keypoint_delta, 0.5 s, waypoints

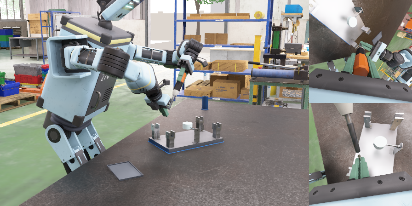R 51 413 1572, 37 78 50, 81 0 -59, 3. L 125 276 1674, -37 77 -53, -28 -63 -72, 30. Base. Camera 558, 0 22 97, 100 0 0

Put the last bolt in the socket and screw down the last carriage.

R503493504504500498497500503 L500499500508519522491482479 B500500500
